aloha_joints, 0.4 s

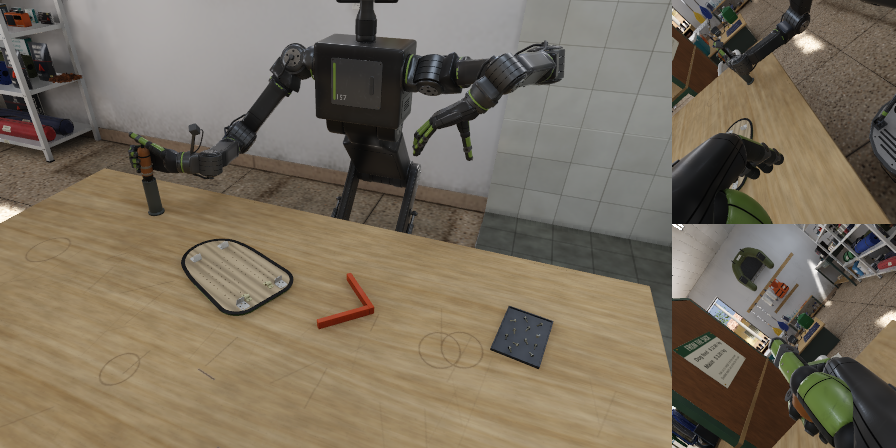R joints 27 33 -24 87 127 85 -11, 576 -489 190, 87 -50 3, -50 -87 4, 0, tips 65 96 80, 22 58 89, 5 54 88, -12 56 89, -31 64 88. L joints 134 70 -125 93 -41 84 109, 402 333 282, 0 0 -100, -1 100 0, 96, tips 15 12 123, 21 -106 124, 4 -106 125, -13 -107 122, -28 -104 102. Torso joints 363. Base. Camera 1439 482 728, -78 -32 -54, -38 93 0
[2.347, 1.230, -2.183, 1.620, -0.716, 1.470, 1.910, 1.00, 0.015, 0.012, 0.123, 0.021, -0.106, 0.124, 0.004, -0.106, 0.125, -0.013, -0.107, 0.122, -0.028, -0.104, 0.102, 0.469, 0.570, -0.415, 1.526, 2.224, 1.482, -0.197, 0.00, 0.065, 0.096, 0.080, 0.022, 0.058, 0.089, 0.005, 0.054, 0.088, -0.012, 0.056, 0.089, -0.031, 0.064, 0.088, 0.363, 0.000, 0.000, 0.000]

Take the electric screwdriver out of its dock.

[2.346, 1.229, -2.183, 1.619, -0.716, 1.470, 1.909, 1.00, 0.015, 0.012, 0.123, 0.021, -0.106, 0.124, 0.004, -0.106, 0.125, -0.013, -0.107, 0.122, -0.028, -0.104, 0.102, 0.475, 0.572, -0.418, 1.509, 2.211, 1.471, -0.183, 0.00, 0.064, 0.095, 0.081, 0.022, 0.056, 0.086, 0.005, 0.052, 0.084, -0.012, 0.053, 0.085, -0.031, 0.061, 0.086, 0.363, 0.000, 0.000, 0.000]
